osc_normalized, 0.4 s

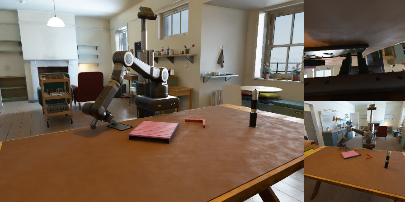R 197 -443 18, -29 76 -58, -94 -35 0, 13. Base. Camera 1463 -921 415, -84 51 -19, 52 85 -1

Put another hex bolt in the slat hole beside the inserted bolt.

[0.005, 0.001, -0.004, 0.000, 0.000, 0.000, 0.84, 0.000, 0.000, 0.000]
